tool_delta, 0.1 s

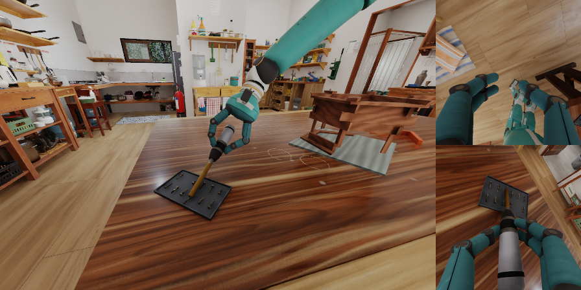R 8 159 342, -51 75 -42, -86 -43 27, 20, tips 0 -20 145, 12 17 146, -12 17 146. L -597 -57 -229, 0 100 0, 21 0 98, 33, tips 0 26 146, 12 -24 147, -12 -24 146. Base. Head -44 25. Camera 234, 0 42 91, 100 0 0

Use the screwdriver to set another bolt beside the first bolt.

R502500501500500500486t500525488i500481493m500480492 L500500499500500500499t500500500i500500500m500500500 B500500500
